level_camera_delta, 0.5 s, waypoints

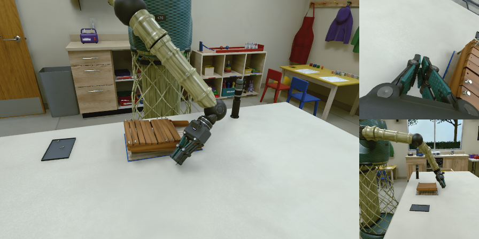R 3 480 650, -61 62 -50, -65 -2 76, 6. Base. Camera 517, 1 45 89, 100 -2 0

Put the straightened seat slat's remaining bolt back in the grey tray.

R497419500506499501494 B500500500
